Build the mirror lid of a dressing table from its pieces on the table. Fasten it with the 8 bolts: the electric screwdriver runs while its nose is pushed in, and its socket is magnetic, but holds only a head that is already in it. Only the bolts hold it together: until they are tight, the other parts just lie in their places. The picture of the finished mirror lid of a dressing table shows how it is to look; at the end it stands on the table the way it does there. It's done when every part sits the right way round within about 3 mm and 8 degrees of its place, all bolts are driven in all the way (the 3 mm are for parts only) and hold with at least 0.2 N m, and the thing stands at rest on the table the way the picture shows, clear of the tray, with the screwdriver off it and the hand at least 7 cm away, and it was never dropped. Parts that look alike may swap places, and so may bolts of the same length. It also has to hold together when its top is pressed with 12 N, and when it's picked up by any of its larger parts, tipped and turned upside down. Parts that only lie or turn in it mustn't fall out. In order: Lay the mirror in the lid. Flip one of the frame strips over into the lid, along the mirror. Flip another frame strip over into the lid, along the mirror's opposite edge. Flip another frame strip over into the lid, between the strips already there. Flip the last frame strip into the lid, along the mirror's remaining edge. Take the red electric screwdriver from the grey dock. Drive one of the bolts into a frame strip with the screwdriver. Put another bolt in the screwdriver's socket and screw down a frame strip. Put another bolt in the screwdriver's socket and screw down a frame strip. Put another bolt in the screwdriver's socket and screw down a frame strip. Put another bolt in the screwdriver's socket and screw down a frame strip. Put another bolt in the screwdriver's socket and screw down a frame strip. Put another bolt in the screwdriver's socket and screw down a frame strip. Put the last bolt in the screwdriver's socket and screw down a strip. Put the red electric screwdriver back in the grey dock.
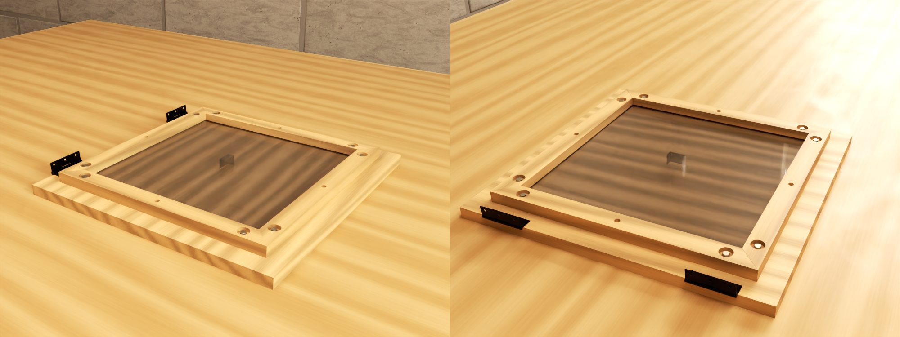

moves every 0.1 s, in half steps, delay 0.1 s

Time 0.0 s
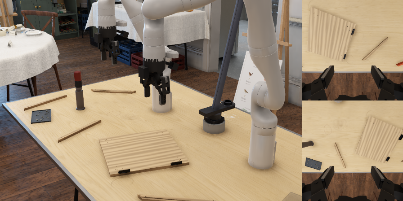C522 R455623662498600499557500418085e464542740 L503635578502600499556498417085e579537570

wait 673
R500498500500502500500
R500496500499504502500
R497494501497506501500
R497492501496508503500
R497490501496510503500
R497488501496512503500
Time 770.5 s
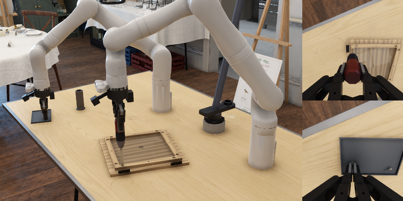C522 R369703704502600501475500597002e428573715 L469662583500600500475500597032e542551585

hold
hold
hold
hold
hold
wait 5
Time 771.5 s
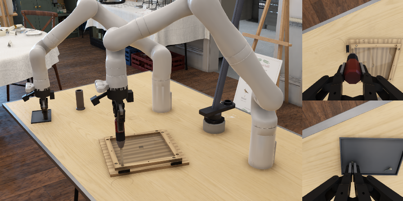C522 R369703704502600501475500597002e428573715 L469662583500600500476500597032e542551585

hold
hold
hold
hold
hold
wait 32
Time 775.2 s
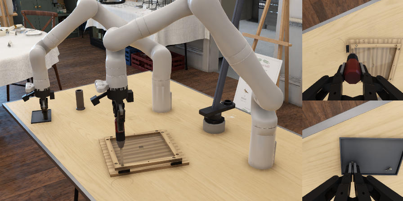C522 R369703704502600501475500597002e428573715 L469662583500600500476500597032e542551585

hold
hold
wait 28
R500500500
R501484498 L502502501
R504466497498498499500 L503496499
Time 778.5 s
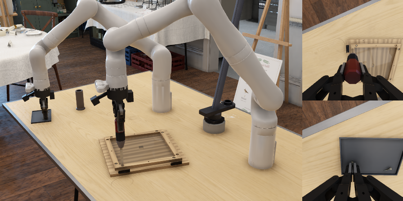C522 R370703704503600501475500597002e429573715 L469662583500600500476500597032e542551585

R515444485493488496500 L503492499
R534442471487478490500 L501488498
R551460453480468487500 L500480500
R564482442474460485500 L499472502
R573494440469456485500 L498462508
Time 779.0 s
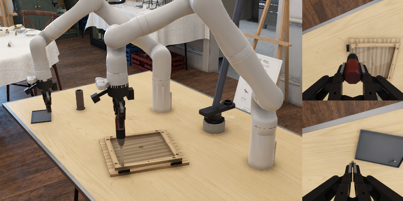C522 R380691695512599488454516587002e433567722 L469658583499600500476500597032e544550585

R573492438467456486500 L499448518
R573492438465456489500 L495432541
R574496436464456491500 L496430564
R570494436461458492500 L500438578
R572492437460460494500 L500450578
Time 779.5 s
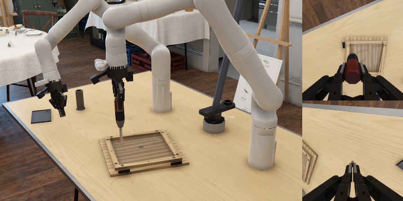C522 R398689680528591469428541556002e431567732 L469643594499600500476500597032e546548589

R572490437459462495500 L499464580
R571492434455464498500 L497472579
R572494437454464500500 L499480564
R573494438455466502500 L499486543
R573490438452468503500 L498492520
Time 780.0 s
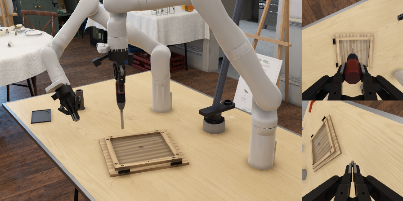C522 R417687663543574449417555509002e426576744 L469635613500600499476500597032e546549598

R572490441452472503500 L499496506
R572488441451474505500
R573486440449474509500
R572488441449478510500
R574490441447480509500
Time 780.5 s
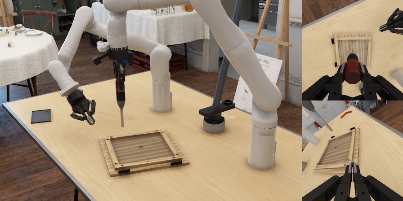C522 R436684646555551434417542463002e418594755 L469635615500600500476500597032e545549599

R573492440447484509500
R572494437449486510500
R570496436450488511500
R569498438455492511500
R561502440468496508500
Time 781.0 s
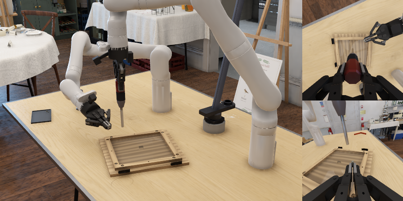C522 R457683628562521424422506438002e410633759 L469635614500600500476500597032e545549599

R553506445482498504500
R538508457
R528508470
R513504484500500500500
hold
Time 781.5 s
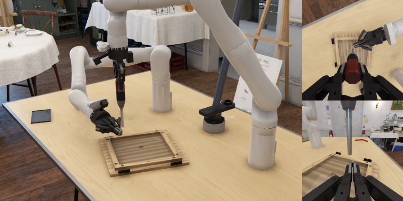C522 R467684617562516424423499437002e408643752 L469635614500600500476500597032e545549599

R498502499
hold
hold
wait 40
R502498501503500495500
R503496502508500490500
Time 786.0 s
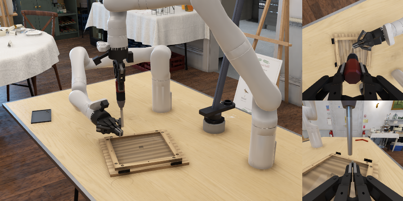C522 R467684617563515424423500437002e408644751 L469635614500600500476500597032e545549599

R506494501513500484500
R509490500517500477500
R509488500517500477500
R506490501515500481500
R503492502511500488500
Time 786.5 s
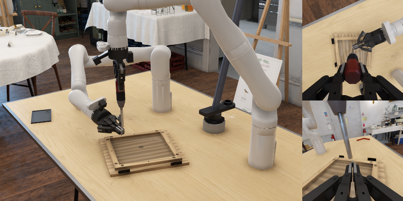C522 R468682618565515425424521438002e407639748 L469635614500600500476500597032e545549599

R502492501506500494500
R500490500
R500490500
R500492500
R502496501
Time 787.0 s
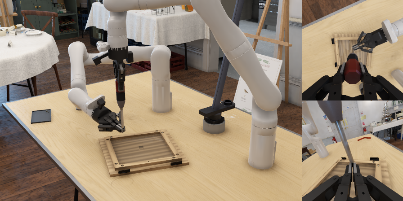C522 R469680618566515426425527439002e407636748 L469635614500600500476500597032e545549599

R503498504
R503496504
R502496501495500504500
R501496498492500510500
R501498498488500514500
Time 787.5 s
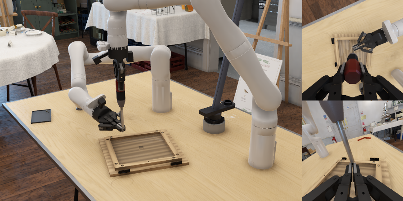C522 R469679618565515426425525439002e407636749 L469634615500600500476500597032e545549599

R499498497483498518500
R499500497482498520500
R497498496483500518500
R498498499488500514500
R498498499493500508500
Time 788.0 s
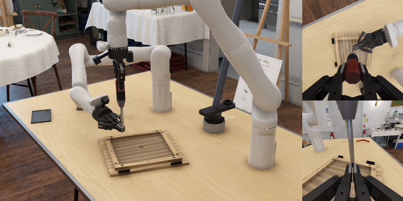C522 R469680617563516424423504437002e408640751 L469634614500600500476500597032e545549599

R497500501 L499502502500512500500
L499502502500530500500
L499502502502538501500
L500500500502538501500
L500500500501538498500
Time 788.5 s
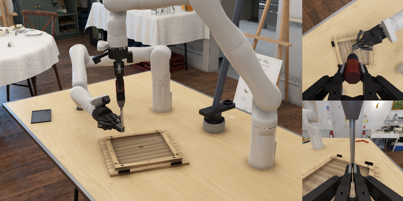C522 R468680617563516424423500437002e408641751 L468635615500600500497500600032e545549597

L499500502501540498500
L500502500500540500500
L500500500502538501500
L500500500503538499500
L498500499501538498500
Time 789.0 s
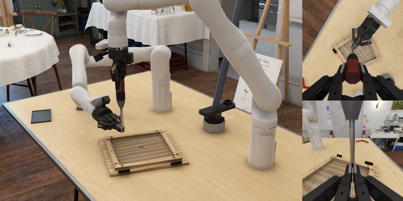C522 R468680617563516424423500437002e408641751 L468635615500600500530500595032e545549596

R500500500 L499500502500538500500
L500500500500538500500
L501500498501538498500
L500500500500540500500
L500500500500540500500
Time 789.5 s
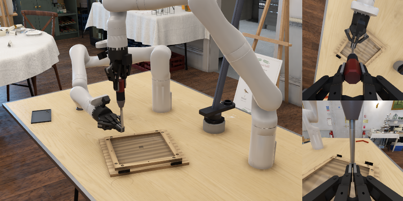C522 R468680617563516424423500437002e408641751 L468635616502600500563499578032e543550593

L500496500500538500500
L500498500500524500500
R500498500 L500498500
L500498500500502500500
hold
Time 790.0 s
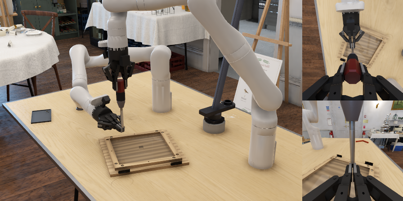C522 R468680617563516424423500437002e408641751 L468635616502600500581499559032e543550592

R499498502
hold
hold
hold
hold
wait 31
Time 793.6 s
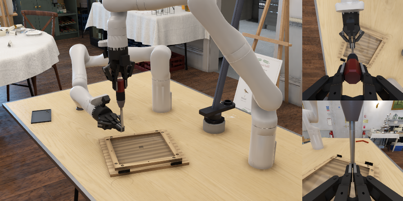C522 R468679617563516424423500437002e408641751 L468635616502600500581498559032e543550592

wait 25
R500500500500500500508
hold
hold
hold
hold
L500498500
R497502501
R489498512
R476496526
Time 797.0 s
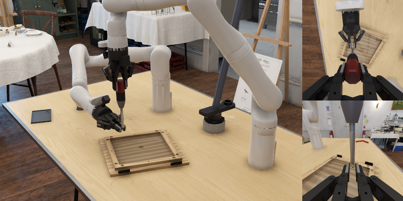C522 R468679618563516424423500437014e408641752 L468635616502600500581498559032e543550592

R458498543512502495500 L492498510
R447504555525504489503 L484502521
R440504563538508482500 L470518538
R446506564547510478500 L454534550
R446506559551514478500 L447546562
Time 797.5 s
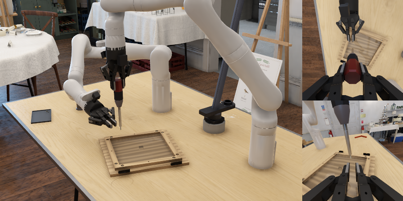C522 R457679630561523425421516441014e411627760 L465636620502600500581499559032e539553594

R447508558551516478495 L446546564
R446508559548516479500 L451546555
R444510560548518479500 L460546544
R444510560548522479500 L474542527
R445508558549524482500 L489532512
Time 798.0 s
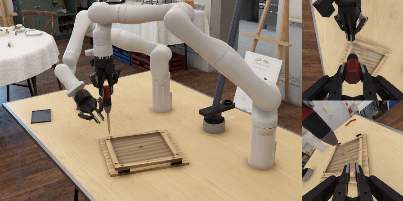C522 R442681646557545431422554470012e418597760 L452649635502600500581498559032e524569606

R442506559548526483500 L497516501
R442504559545528484500 L500504500
R443508562545530484500
R442508559544530486500
R443508557544532486500
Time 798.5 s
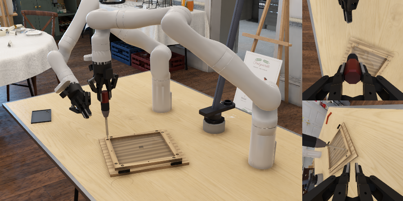C522 R427682663550564441431570517012e426578752 L450654637502600500581499559032e523571606

R446508557544534488500
R445508558543538489500
R443508557540538490500
R442508559539540492500
R442508559538540494500
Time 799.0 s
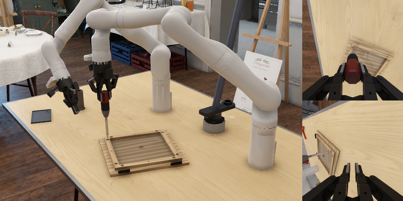C522 R411684679540579453454561564012e432568743 L450654637502600500581499559032e523571606

R442506559536542497500
R445508558536544497500
R445506558535544499500
R445508558532544500500
R442508559531546501500
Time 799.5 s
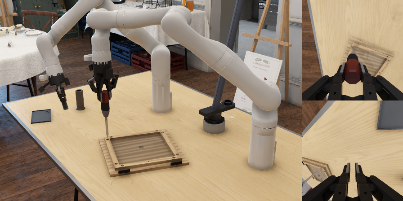C522 R396686695528590468489536593012e434564734 L450654637502600500581499559032e523571606

R441510556532548504500
R443508553529548505500
R443506557527548508500
R444508563526550510500
R445508558524548511500
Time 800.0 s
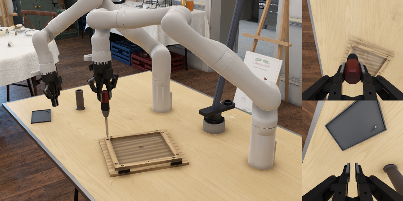C522 R379688712513598486536509593012e434565724 L450654637502600500581499559032e523571606

R448516553521544512500
R454528545517540510500
R473540528510524506500
R490540513505510503500
R499528502
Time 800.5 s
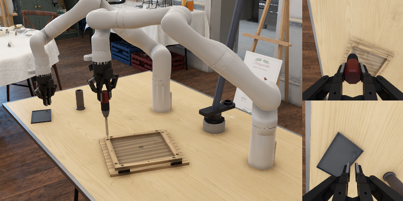C522 R367693723503600498564500577012e431569719 L450654637502600500581499559032e523571606

hold
hold
hold
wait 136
R499500502
R491504509500502500500 L499504502
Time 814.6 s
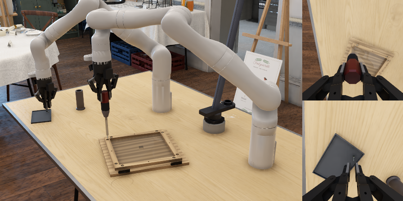C522 R367697723502600498565500576012e430570718 L450654637502600500581499559032e523571606

R483508518500504500500 L499512506
R485514519500504500500 L499514506
R490514510 L500510504
R496516503500502500500 L498502499
R499516502 L498500499
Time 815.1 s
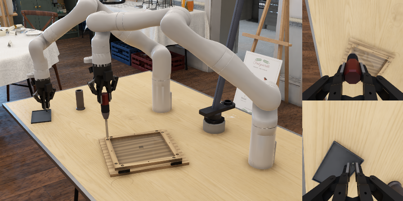C522 R364699726502600498567500574012e427573720 L450657638502600500581499559032e522572607

R497512496 L500500500
R493504492
R491502488 L502498501
R489500487 L501498503
R487502486 L500498500
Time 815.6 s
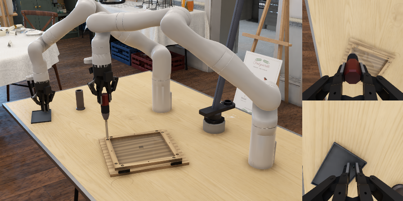C522 R363702725502600499567500574012e426576719 L450657638502600500581499559032e522571607

R489502487
R489502487
R489498487 L503498499
R492490493
R498482499 L500498500
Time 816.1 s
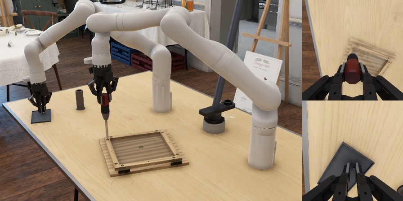C522 R360702721502600499567500574012e424578717 L450658638502600500581499559032e522571607

R502484501499492502500 L500502500
R504494500500480500500 L500506500
R508498502500468500500 L500504500
R510494503500456500500
R512494502500448500500
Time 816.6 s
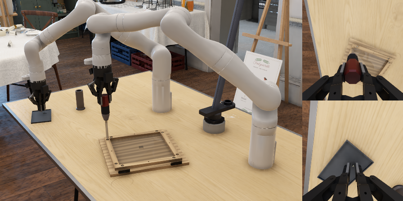C522 R361700722502600499556500583012e425576718 L450658638502600500581499559032e522571607

R514496499500446500500
R514496503500446500500
R511494504499446502500
R512496500500448500500
R512498500500452500500
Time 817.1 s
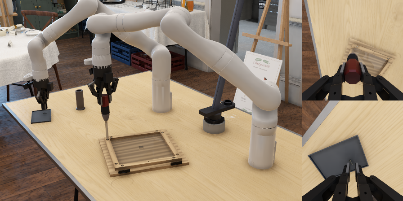C522 R364698722502600500509500600012e428572724 L450658638502600500581499559032e522572607

R509494500500464500500
R507498504500476500500
R503498499500488500500
hold
hold
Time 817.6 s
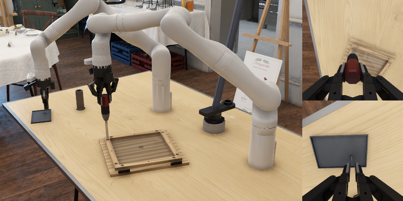C522 R367697723502600501479500598012e429570727 L450658638502600500581499559032e522571607

hold
hold
hold
hold
hold
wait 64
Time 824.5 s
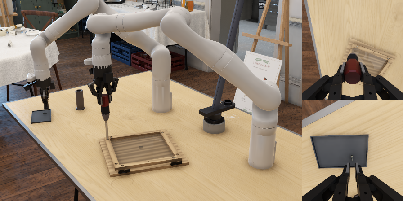C522 R367697723502600501480500598012e429570727 L450658638502600500581499559032e522572607

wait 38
R500502500500498500503
R498510499500492500500 L500502500
R497520498500486500500 L501508498
R496522500500486500496 L501512498
R496518500500490500500 L501510498
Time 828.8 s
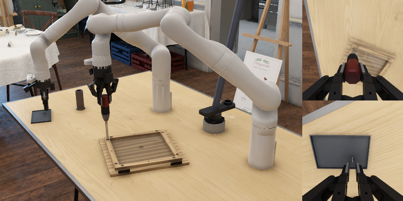C522 R366700722502600501473500596015e427573727 L450660638501600500581499559032e522571606

R497516498 L500510500
R501516498 L500510500
R500510500
hold
R500504500500500500495 L500510500
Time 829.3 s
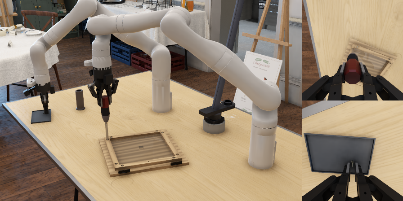C522 R366703722502600501470500595010e426574727 L450660638502600500581499559032e522572606

R500504500500500500495
L500512500
hold
hold
hold
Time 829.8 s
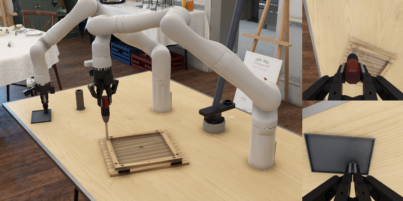C522 R366703722502600501470500595002e426574728 L450660638501600500581499559032e522572606

hold
hold
hold
hold
hold
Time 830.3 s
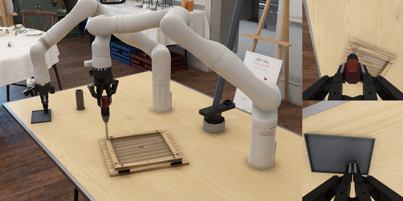C522 R366703722502600501470500595002e426574728 L450660638501600500581499559032e522572607

hold
hold
hold
hold
L502508501
